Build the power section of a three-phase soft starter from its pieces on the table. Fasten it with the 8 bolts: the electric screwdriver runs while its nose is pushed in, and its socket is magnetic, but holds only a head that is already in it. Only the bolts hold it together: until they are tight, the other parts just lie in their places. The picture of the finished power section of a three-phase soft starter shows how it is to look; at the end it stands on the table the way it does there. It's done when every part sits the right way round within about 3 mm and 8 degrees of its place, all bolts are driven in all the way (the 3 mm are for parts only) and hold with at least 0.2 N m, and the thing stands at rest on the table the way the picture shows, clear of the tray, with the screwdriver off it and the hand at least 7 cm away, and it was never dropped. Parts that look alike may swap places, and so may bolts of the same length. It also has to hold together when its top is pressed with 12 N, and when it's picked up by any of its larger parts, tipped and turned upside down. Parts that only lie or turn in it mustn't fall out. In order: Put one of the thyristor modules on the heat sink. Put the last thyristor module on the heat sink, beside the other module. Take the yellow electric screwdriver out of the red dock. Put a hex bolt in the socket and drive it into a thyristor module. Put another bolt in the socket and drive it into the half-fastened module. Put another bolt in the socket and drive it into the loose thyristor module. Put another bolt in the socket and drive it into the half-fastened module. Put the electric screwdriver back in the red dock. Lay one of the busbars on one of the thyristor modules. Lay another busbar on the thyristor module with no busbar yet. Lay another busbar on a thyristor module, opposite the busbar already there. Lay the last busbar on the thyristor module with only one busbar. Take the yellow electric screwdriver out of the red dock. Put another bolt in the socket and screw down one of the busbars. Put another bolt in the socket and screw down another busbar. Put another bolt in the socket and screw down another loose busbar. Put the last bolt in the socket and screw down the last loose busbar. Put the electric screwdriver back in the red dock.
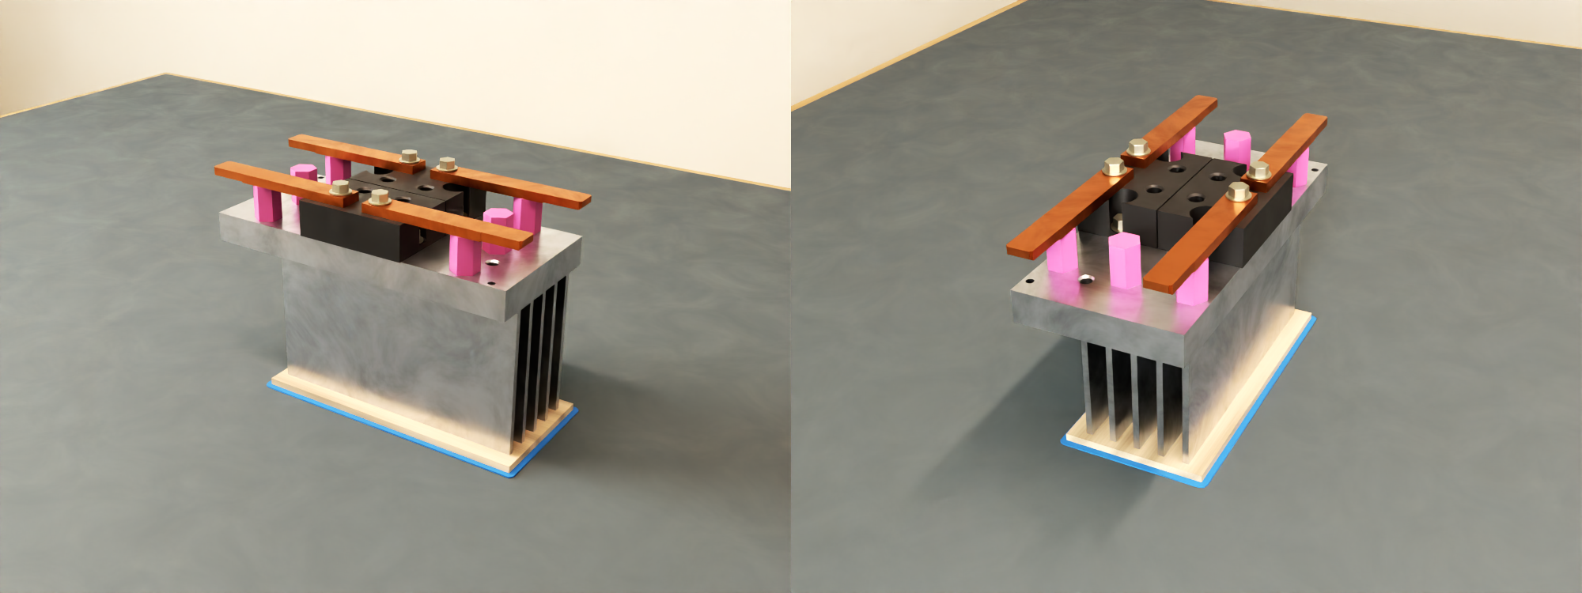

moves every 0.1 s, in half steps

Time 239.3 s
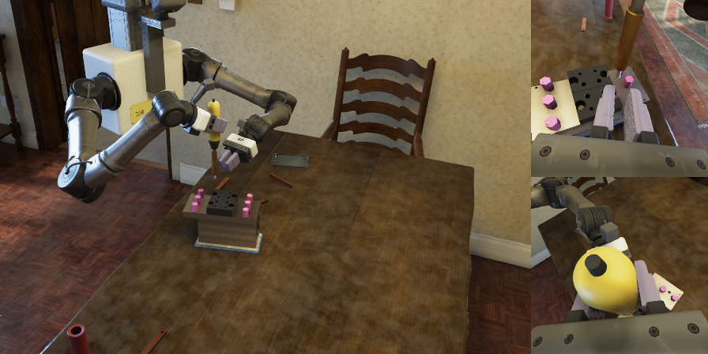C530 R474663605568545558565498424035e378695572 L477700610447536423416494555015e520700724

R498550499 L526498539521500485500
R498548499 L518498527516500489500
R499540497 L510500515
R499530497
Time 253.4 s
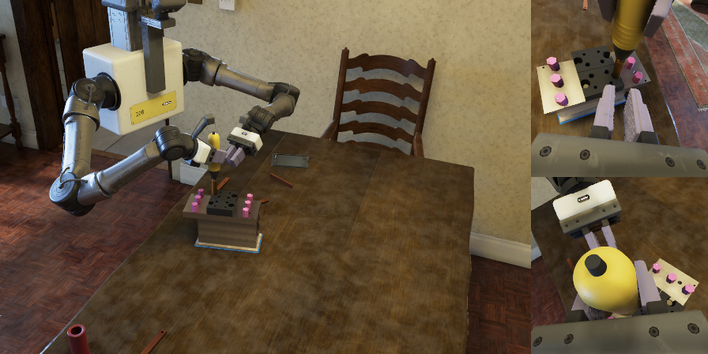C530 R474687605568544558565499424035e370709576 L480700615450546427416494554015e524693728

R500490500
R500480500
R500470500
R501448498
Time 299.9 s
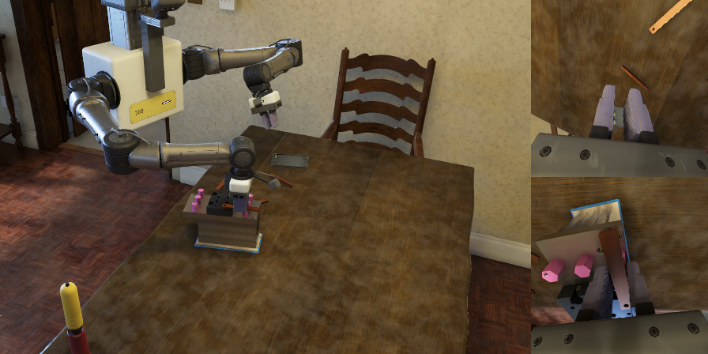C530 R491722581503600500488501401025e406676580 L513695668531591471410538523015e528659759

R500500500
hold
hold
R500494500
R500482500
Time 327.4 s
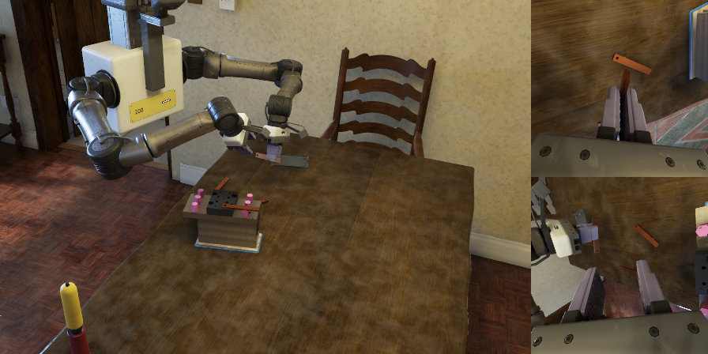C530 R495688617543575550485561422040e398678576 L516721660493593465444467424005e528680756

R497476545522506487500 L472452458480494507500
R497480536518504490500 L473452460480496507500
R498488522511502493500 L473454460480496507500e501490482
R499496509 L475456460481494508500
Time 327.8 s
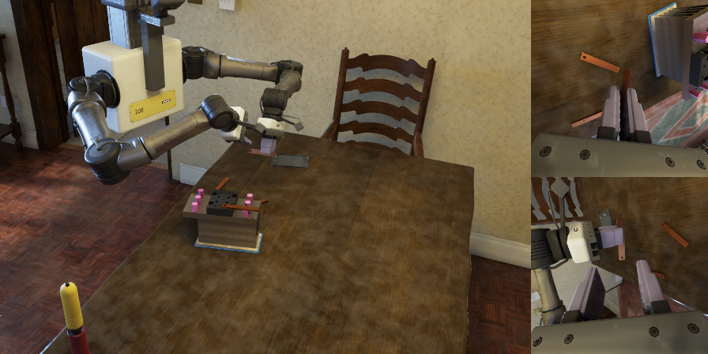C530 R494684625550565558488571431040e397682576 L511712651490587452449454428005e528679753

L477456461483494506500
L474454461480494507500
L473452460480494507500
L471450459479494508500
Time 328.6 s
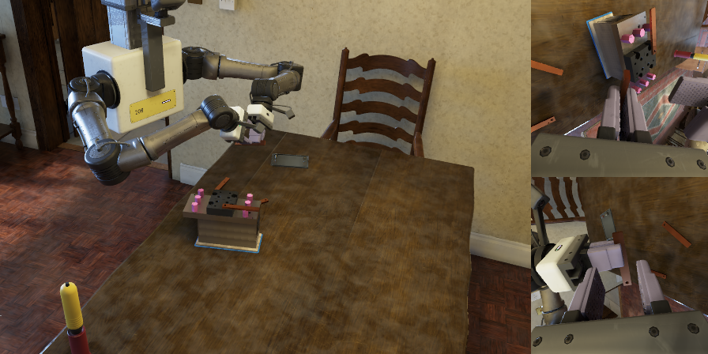C530 R494684625550564558488571431040e397682576 L501696637488572432458434438005e528677744

L500498500
hold
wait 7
R496504507500502500496
R490514517
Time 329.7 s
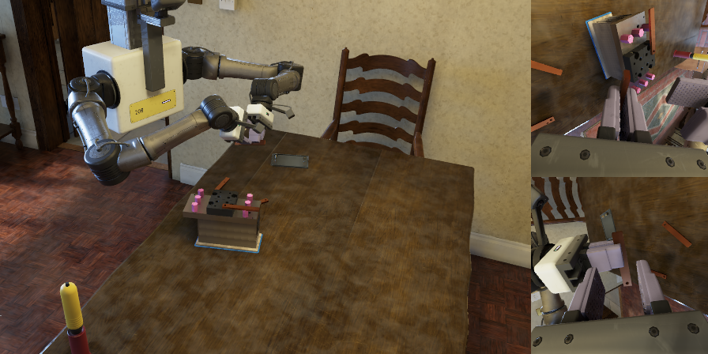C530 R494684626550564558487571431040e397682576 L501696637488572432458434438005e528677744

R482526531
R475536541501502498500
R471540545
R471540545501502498500
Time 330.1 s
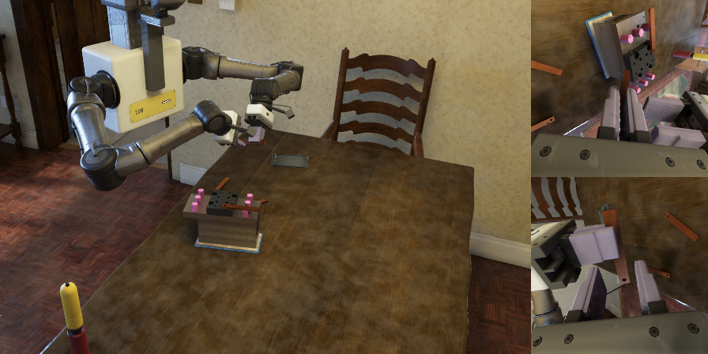C530 R489690633551564557487572431036e393686575 L501696637488572432458434438005e528677744

R480534542
R493530535501500498500
R505524526
R511520521
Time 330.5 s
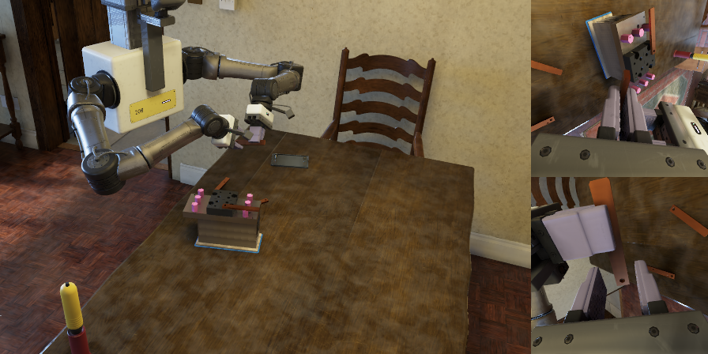C530 R487697640552563557488572432036e393690576 L501696637488572432458434438005e528677744

R511514513
R506508506
L500500500499500502500
hold
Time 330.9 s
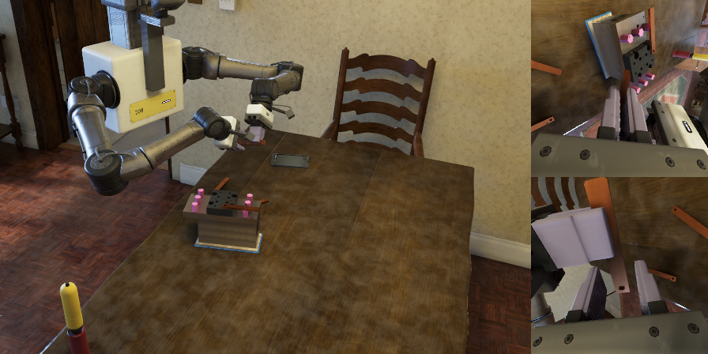C530 R489699642552563557488572432036e395691577 L501696637488572431458433438005e528678744

R500498500500500500470
hold
hold
hold
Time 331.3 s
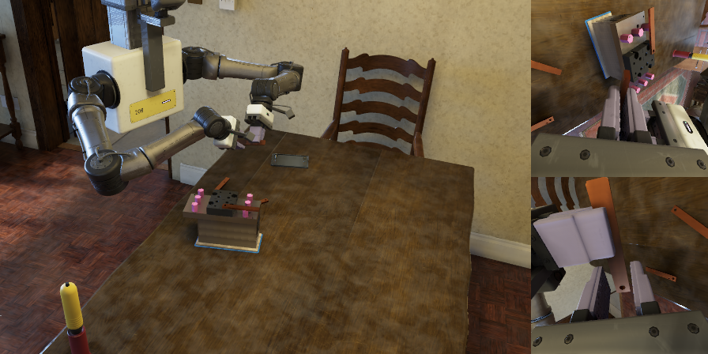C530 R489699642552563557488572432023e395691577 L501696637488572431458433438005e528678745

hold
hold
R499500502
hold
hold
L501500498
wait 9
R500500500500500500515
R500500500500500500509
hold
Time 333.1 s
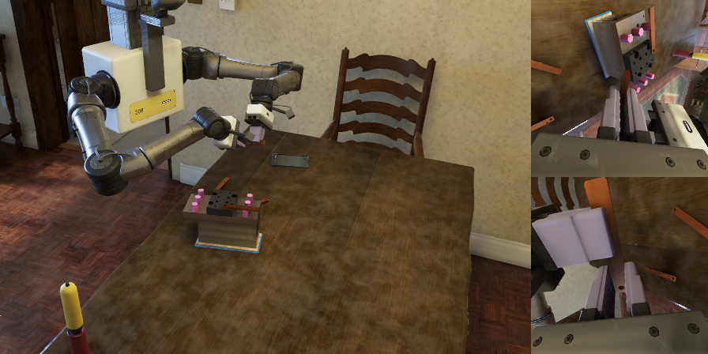C530 R489699642552563557487572432016e395691577 L501696637487572431458433438005e528678745

hold
hold
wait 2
R502500501
R503502502500500500482
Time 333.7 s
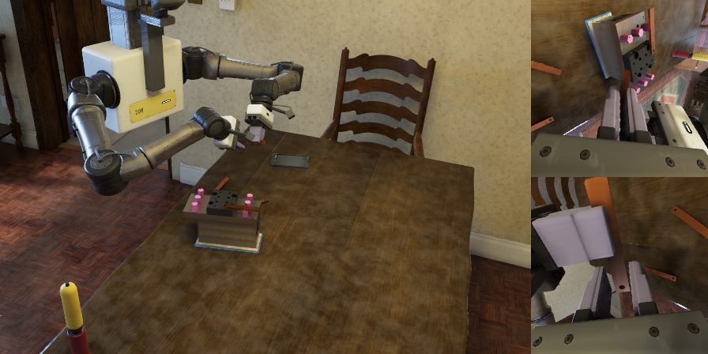C530 R489699642552563557488572432025e395691577 L501696637488572431458433438005e528678744

hold
hold
hold
hold
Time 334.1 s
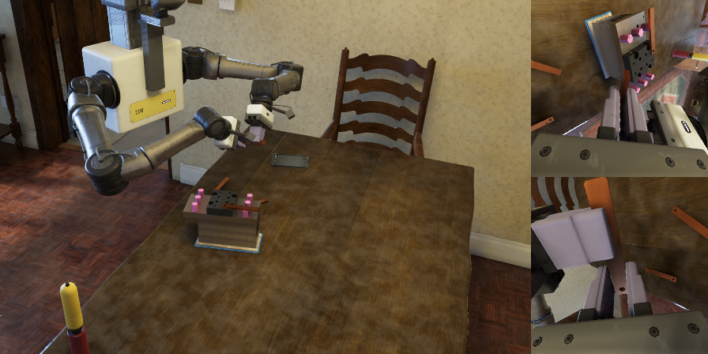C530 R489699642552563557488572432018e395691577 L501696637488572431458433438005e528678744

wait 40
L500500500500500500516
hold
hold
hold
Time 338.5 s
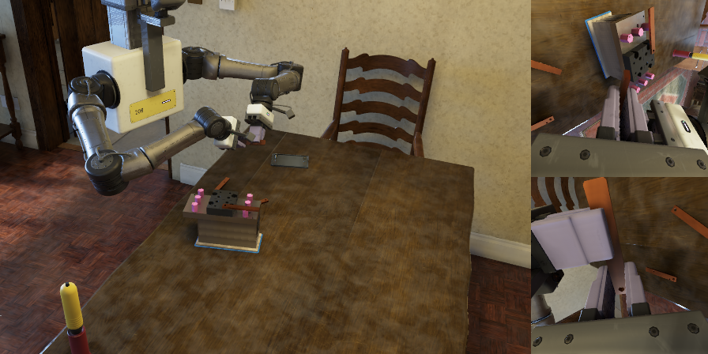C530 R489699642552563557487572432016e395691577 L501696637487572431458433438011e528678745

hold
hold
hold
L502490508
L504478521
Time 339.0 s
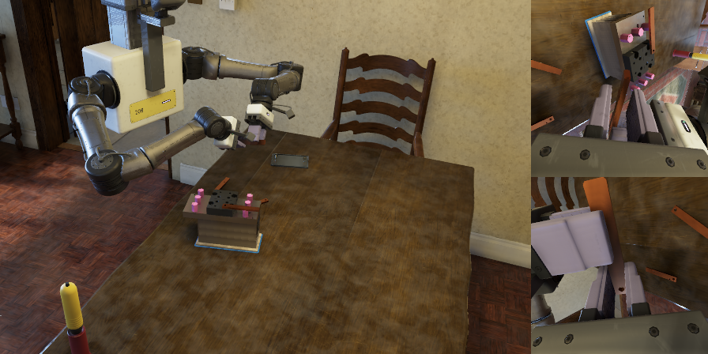C530 R489699642552563557487572432016e395691577 L501695638487572431458433438021e528677745

R498502492495498504500 L509462536
R498506480489496507500 L510454546
R497508466482494510500 L513462548505496496500
R497510459477494514500 L514480546511494490500e500468535
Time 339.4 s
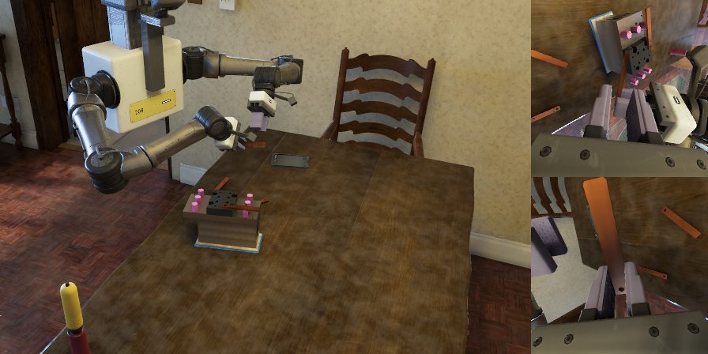C530 R489700639548569554486567427016e395688577 L503687646489572432458434437021e529673752

R496510456476494516500 L517502543515492486500
R497510454476494516500 L519514539519490484500
R494514455476492516500 L520522537521488485500
R494508455476492516500 L518516536521488485500
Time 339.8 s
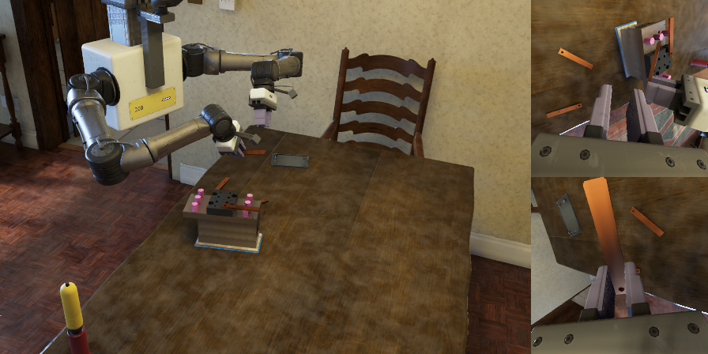C530 R488703629537582543483552416016e397681576 L507688655501581441457447427021e529668757

R497508454476494516500 L521518536521488485500
R497510454476494516500 L519518535519488484500
R497508454475492515500 L518520536520488482500
R496508456475492515500 L517520538522488483500
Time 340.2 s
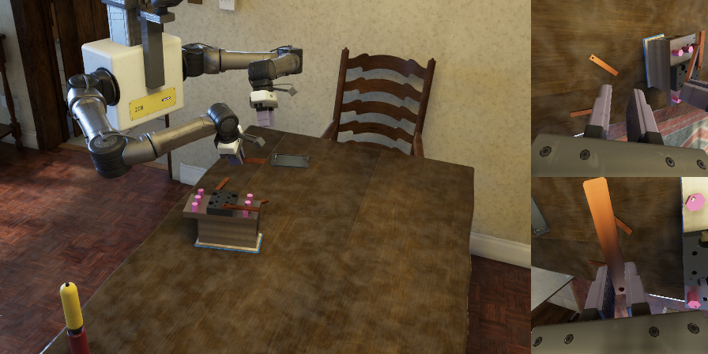C530 R487705620525592530483535408016e399676577 L511692663516587454458463417021e528666758

R496508456477494514500 L519520539521488485500
R497508454477494514500 L519518539521488485500
R497508454476494516500 L517516534519490484500
R497506454476492516500 L514512527515490486500e498486499
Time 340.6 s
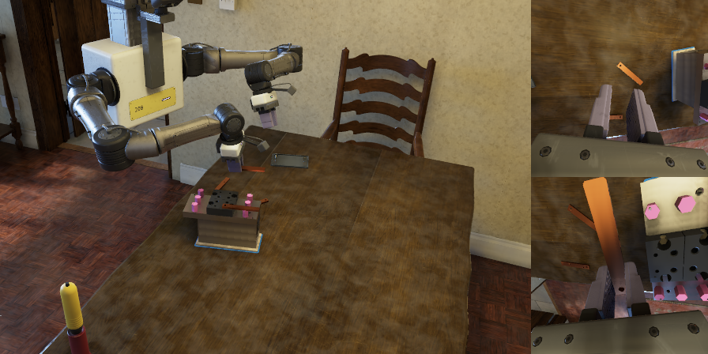C530 R486707610513598515484517403016e402671578 L514695671529590468462481410021e528665759

R497514454477492514500 L509508520510494492500
R496524456477494514500 L504504509
R498528468484496511500
R500534484492498505500
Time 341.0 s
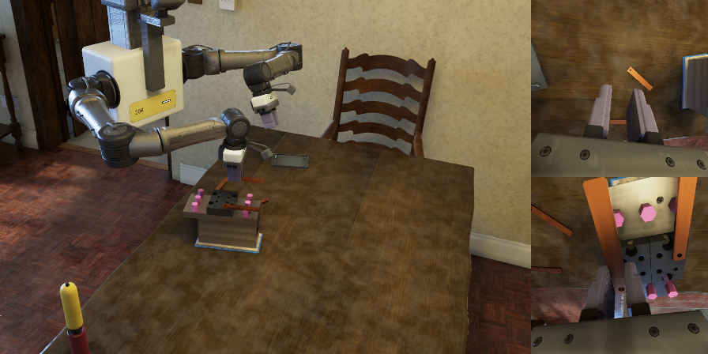C530 R485711601503600501488502401016e405670579 L515696673534590473464486408021e528663759

R501526498
R499512502
hold
hold
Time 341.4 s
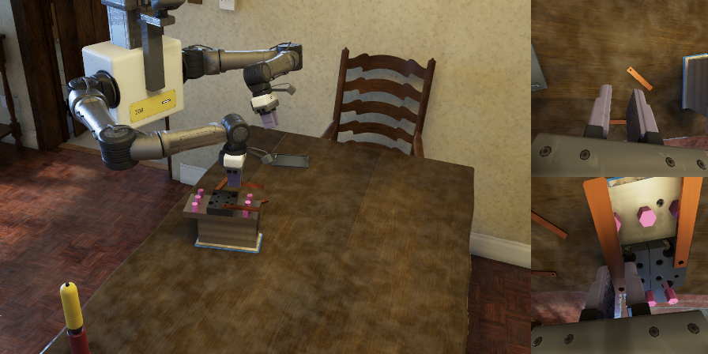C530 R485714601503600501488501401016e405672579 L515696673533590473464486408021e528663759

hold
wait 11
R500502500
R500516500
R501528498501500498500
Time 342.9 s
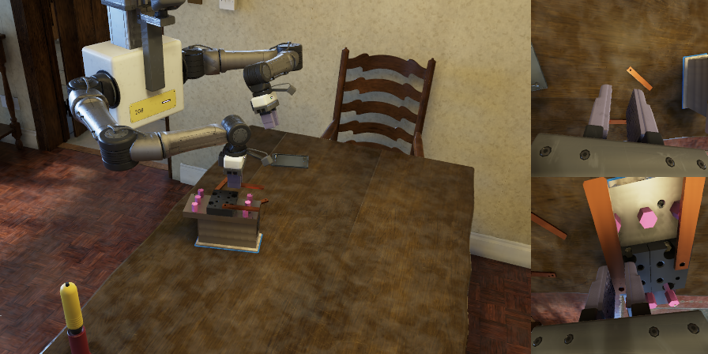C530 R485716601503600501488501401016e405672579 L515696673533590473464486408021e528663759

R498530499
R498524499
R500518500
R500514500
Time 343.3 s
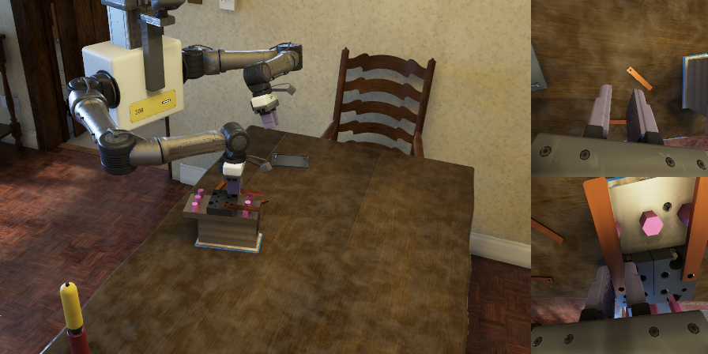C530 R485721601504600501488502401016e404675579 L515696673533590473464486408021e528663759

R500510500
R500508500
R501504498
hold
R500502500
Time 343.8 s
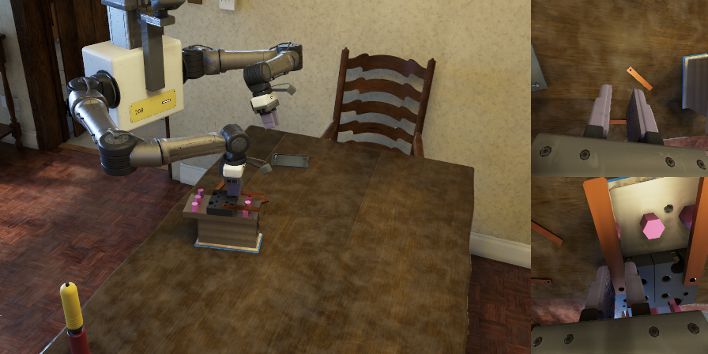C530 R485722601504600501488501401016e404676579 L515696673533590473464486408021e528663759

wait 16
R498500499
hold
hold
R500500500
hold
hold
R498500499
hold
R500502500
R502504501
hold
hold
hold
hold
hold
hold
hold
hold
hold
hold
hold
hold
hold
hold
hold
R502500501
hold
R503500499
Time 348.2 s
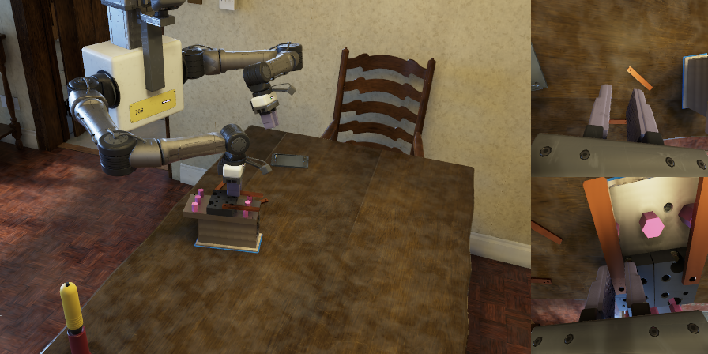C530 R485722601504600501488502401016e404676579 L515696673533590473464486408021e528663759

hold
R503500502
hold
R501500503
R500502500
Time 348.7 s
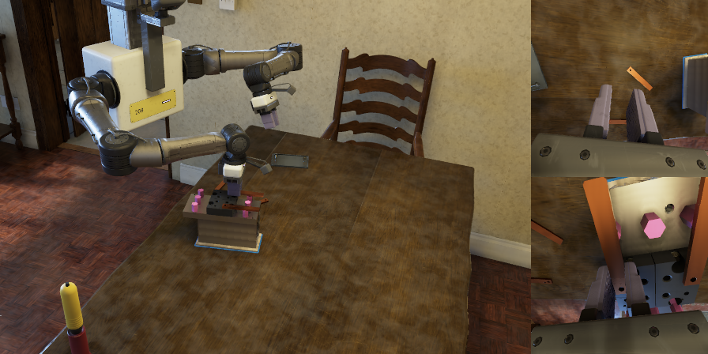C530 R485722601504600501488501401016e404676579 L515696673533590473464486408021e528663759

hold
hold
R499502497
hold
R500504500
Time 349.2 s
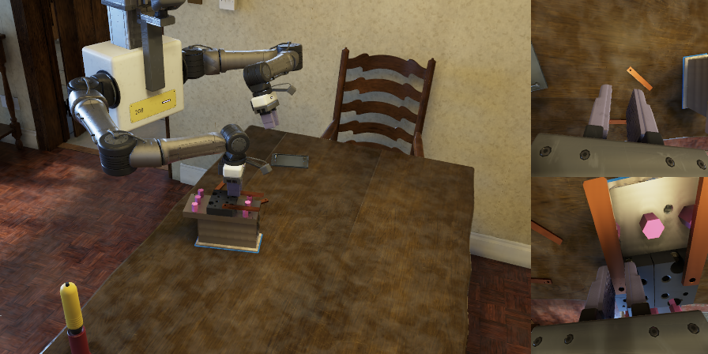C530 R485722601504600501488502401016e404676579 L515696673533590473464486408021e528663759

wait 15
R500502500
R500498500500500500500
R500496500
R500494500
R500496500499500502500
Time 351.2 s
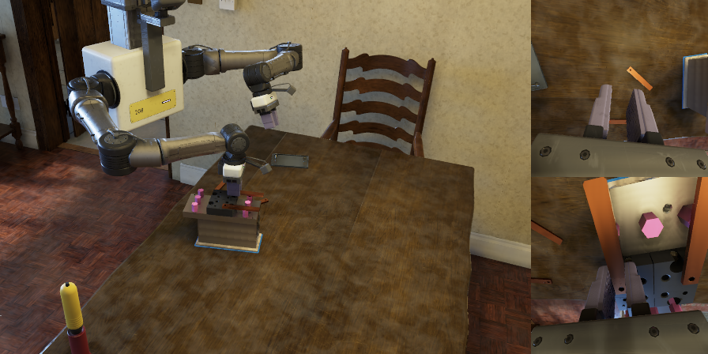C530 R485722601504600501488501401016e404676579 L515696673533590473464486408021e528663759

R499500502
R499504502
R500504500
hold
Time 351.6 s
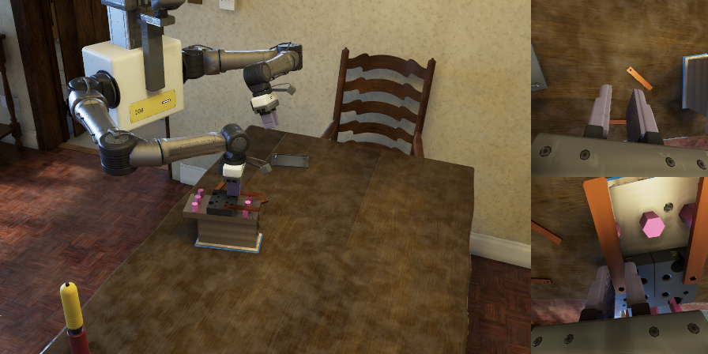C530 R485722601503600501488501401016e404676579 L515696673533590473464486408021e528663759

R503502499
hold
R502502501
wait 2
R500500500
R498500499
hold
R501500498
hold
R503502499
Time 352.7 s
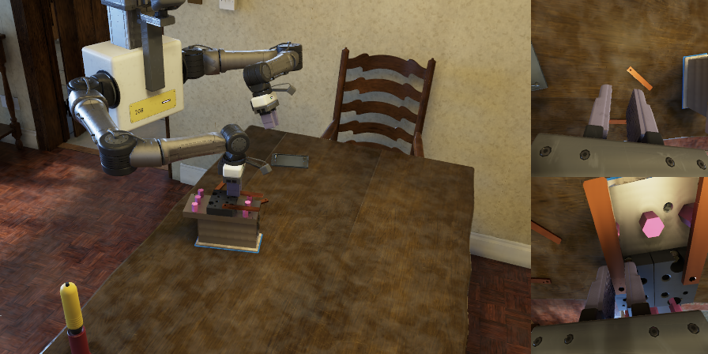C530 R485722601503600501488501401016e404676579 L515696673533590473464486408021e528663759

R502504501
hold
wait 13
R502502501500500500515
R502502501500500500513
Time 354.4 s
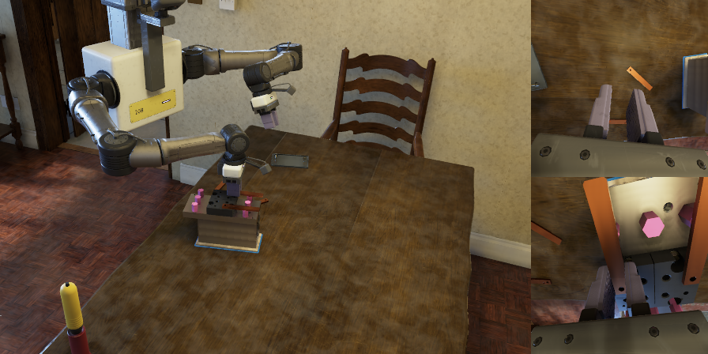C530 R485722601504600500488501401016e404676579 L515696673533590473464486408021e528663759

hold
hold
hold
hold
R500498500
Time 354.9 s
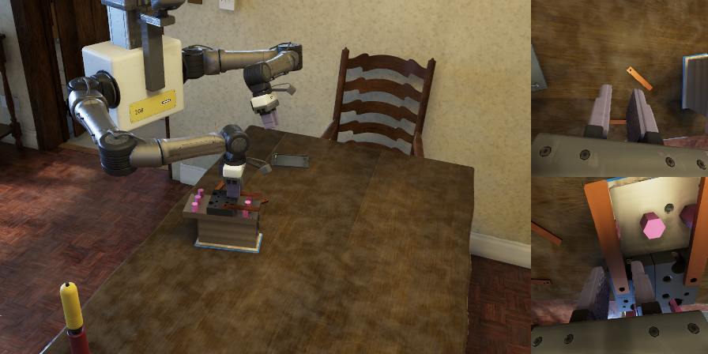C530 R485723601504600500488501401029e404676579 L515696673533590473464486408021e528663759

R501484498
R505468499500500500515
R521456496
R541452494
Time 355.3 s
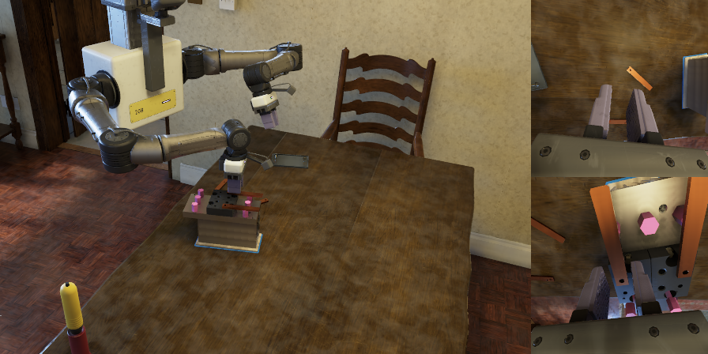C530 R487717601504600500488501401029e405674580 L515696673533590473464486408021e528663759

R555450493
R556452492
R546464493
R534476494
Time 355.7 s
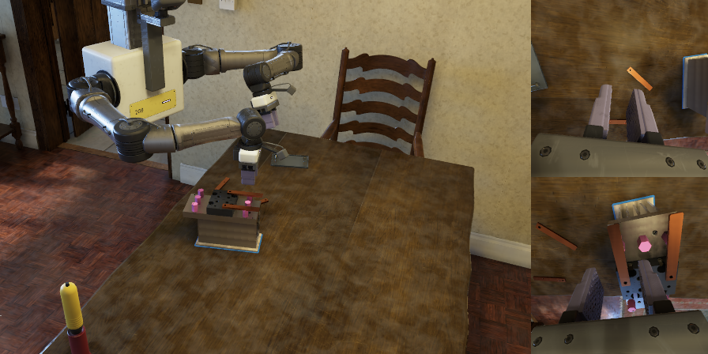C530 R497708599504600501488501401044e414668585 L515696673534590473464486408021e528663759

R518488497
hold
hold
hold
hold
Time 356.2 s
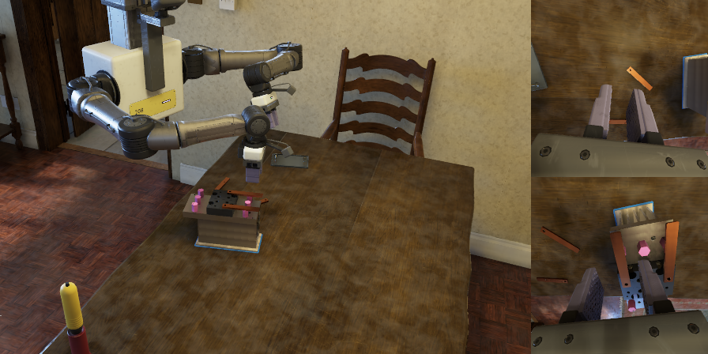C530 R500706599504600501488501401044e417667587 L515696673533590473464486408021e528663759

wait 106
R497500498 L500502500502498501519
R482498491 L497512493503490502500
R464496483498500496500 L495524485506482506500
R440494469494500494500 L492534479507476509500
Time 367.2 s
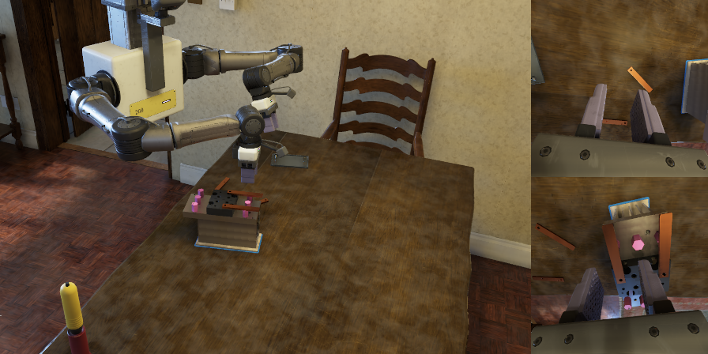C530 R495706596505600499488500401044e413667584 L514699671533592478472487405036e528664756

R428494461492500493500e419492452 L491538476506472510500
R429494462494500494500 L491540476506470510500
R435494468496500495500 L491538476506470510500
R435496468496500495500 L492536479507470511500
